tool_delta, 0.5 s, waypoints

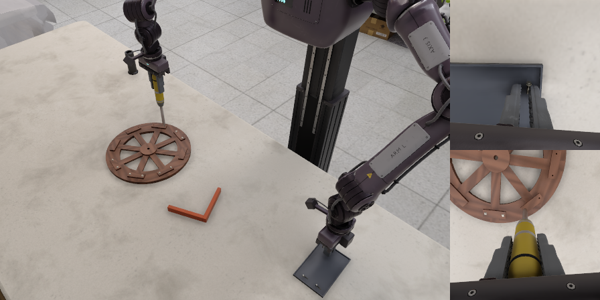R -247 776 1104, 0 100 1, -72 0 69, 29. L 291 964 565, 0 100 0, 73 0 69, 10. Base. Camera 1739, -1 70 71, 100 1 0

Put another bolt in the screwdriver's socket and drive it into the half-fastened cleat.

R495504499502503500471 L500500501500500500501 B500500500
